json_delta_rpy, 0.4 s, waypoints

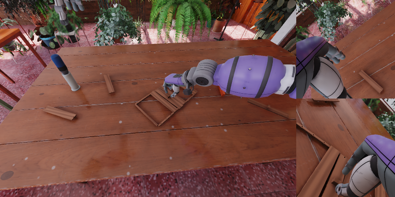R 572 -147 49, 8 1 -100, 78 62 7, 12, tips 15 27 124, 15 63 125, 6 43 73, -10 40 65. L 561 158 398, 0 0 -100, -100 0 0, 96, tips 15 12 123, 21 -106 124, 4 -106 125, -13 -107 122. Base. Head -5 50. Camera 181 -6 484, 64 -5 -77, -8 -100 0

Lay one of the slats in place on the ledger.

{"right": {"position": {"x": 0.4, "y": -0.5, "z": 13.1}, "grip": 0.10, "thumb": {"thumb_x": 0.1, "thumb_y": 2.3, "thumb_z": 0.0}, "index": {"index_x": -0.3, "index_y": 0.2, "index_z": 0.0}, "middle": {"middle_x": -0.2, "middle_y": -0.1, "middle_z": 0.3}, "ring": {"ring_x": 0.0, "ring_y": 0.0, "ring_z": 1.0}}, "left": {"position": {"x": 0.1, "y": 0.2, "z": -0.2}}, "base": {"forward": 0.0, "left": 0.1, "turn_left": 0.0}, "head": {"pan": -0.1, "tilt": 0.0}}
